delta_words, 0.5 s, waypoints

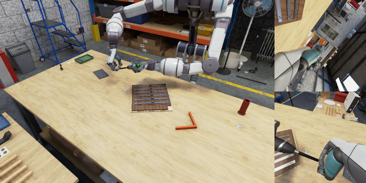R -165 704 1243, 43 90 5, -67 36 -65, 0, tips 24 49 133, 28 65 135, 9 55 84. L -51 549 1112, -51 -83 -23, 41 -47 78, 0, tips 85 -117 98, 32 -63 101, 7 -58 96. Base. Camera 844, -2 60 80, 100 3 0

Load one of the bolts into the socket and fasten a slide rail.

R right 2 down 1 tipaway 2 ccw 1 tipright 1t501502498i501499499m500500500 L up 1 tipaway 0t498499500i500501497m500500497 B500500500
